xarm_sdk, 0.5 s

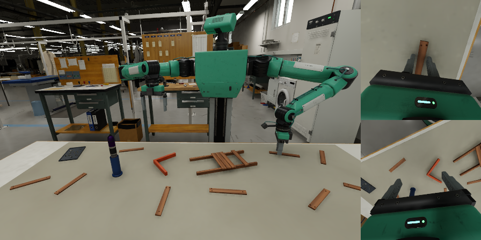R 506 -302 266, 0 -1 -100, -3 100 -1, 110. L 372 352 20, 0 0 -100, -100 6 0, 32. Base. Camera 1326 106 515, -90 -29 -33, -30 95 -4
right.set_servo_cartesian([505.9, -301.5, 265.9, -179.6, 0.1, -178.3])
right.set_gripper_position(850)
left.set_servo_cartesian([371.5, 351.9, 20.4, 179.9, 0.1, -93.3])
left.set_gripper_position(245)
base.move(0.0, 0.0, 0.0)

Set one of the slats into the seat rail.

right.set_servo_cartesian([505.6, -301.4, 266.3, -179.7, 0.1, -178.3])
left.set_servo_cartesian([370.8, 352.1, 13.2, 179.9, 0.1, -93.2])
